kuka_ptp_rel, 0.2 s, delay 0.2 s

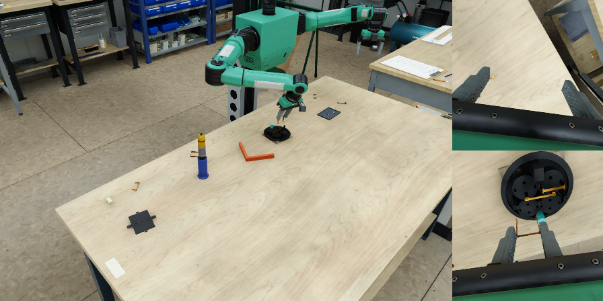R joints 88 63 -92 104 -78 101 53, 494 -368 98, -35 0 -94, -18 -98 7, 36. L joints 100 61 -82 109 100 -104 6, 526 325 252, 0 0 -100, 70 71 0, 110. Torso joints 528. Base. Camera 1375 -1580 960, -59 56 -59, 69 73 0

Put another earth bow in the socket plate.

R: PTP_REL {A1 -0.60, A2 0.03, A3 -0.66, A4 -0.13, A5 -0.63, A6 -1.06, A7 -0.35}
R: GRIP(26.0)
L: PTP_REL {A1 -1.67, A2 0.00, A3 1.70, A4 0.16, A5 -0.66, A6 -0.47, A7 0.14}
SET_torso({t1 2.8})
